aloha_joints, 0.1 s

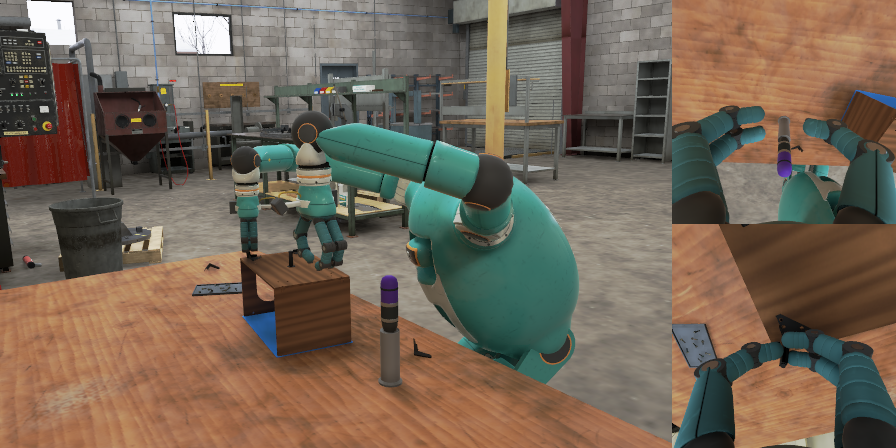R joints 129 51 -81 79 -75 93 150, 581 -97 940, 1 0 -100, 6 100 0, 0, tips 0 -9 129, 12 6 129, -12 10 131. L joints 142 96 -93 89 -71 105 -47, 490 420 1031, 0 -1 -100, 34 -94 0, 37, tips 0 28 130, 12 -27 131, -12 -27 131. Torso joints 356. Base. Camera 658 1444 1319, -19 -96 -20, -98 20 -3
[2.478, 1.679, -1.619, 1.551, -1.231, 1.839, -0.812, 0.30, 0.000, 0.028, 0.130, 0.012, -0.027, 0.131, -0.012, -0.027, 0.131, 2.251, 0.893, -1.422, 1.380, -1.316, 1.627, 2.616, 0.00, 0.000, -0.009, 0.129, 0.012, 0.006, 0.129, -0.012, 0.010, 0.131, 0.356, 0.000, 0.000, 0.000]

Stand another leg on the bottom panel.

[2.478, 1.680, -1.619, 1.551, -1.231, 1.839, -0.811, 0.30, 0.000, 0.028, 0.130, 0.012, -0.027, 0.131, -0.012, -0.027, 0.131, 2.251, 0.893, -1.422, 1.380, -1.316, 1.626, 2.616, 0.04, 0.000, -0.011, 0.129, 0.012, 0.008, 0.129, -0.012, 0.012, 0.131, 0.356, 0.000, 0.000, 0.000]
